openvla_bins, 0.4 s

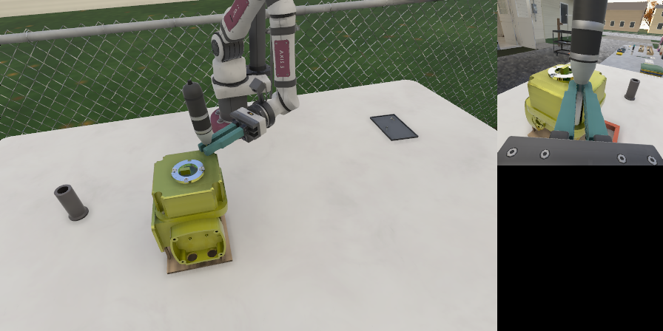R -89 -38 591, -75 51 -42, -65 -45 61, 10. Camera 561, -4 -76 -65

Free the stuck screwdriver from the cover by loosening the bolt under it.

128 129 128 127 112 114 0
